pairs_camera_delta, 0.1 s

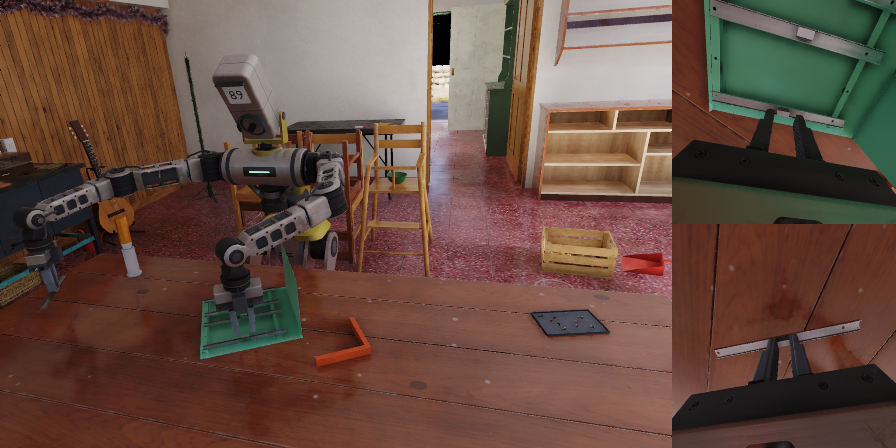R -827 179 1246, 5 93 37, -28 -34 90, 17. L -226 257 1055, 6 93 37, 96 -16 23, 28. Base. Camera 1417, -6 -93 -37

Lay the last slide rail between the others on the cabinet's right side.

R: position x=+10 y=-44 z=-5 rotation rx=+0.2 ry=+0.0 rz=-0.2 grip=-16 | L: position x=-1 y=-27 z=-8 rotation rx=+0.0 ry=+0.1 rz=+0.0 grip=+3
